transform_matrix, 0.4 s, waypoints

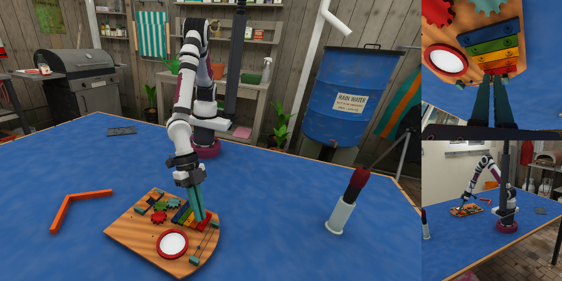R 428 161 56, 23 39 -89, -88 48 -2, 6. Camera 786 292 485, -85 -28 -46, -34 94 7
matrix: -0.419 -0.877 0.234 0.428 -0.786 0.480 0.389 0.161 -0.454 -0.021 -0.891 0.056; gripper: 0.006

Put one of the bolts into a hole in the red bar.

matrix: -0.420 -0.877 0.235 0.429 -0.786 0.481 0.389 0.162 -0.454 -0.022 -0.891 0.053; gripper: 0.000
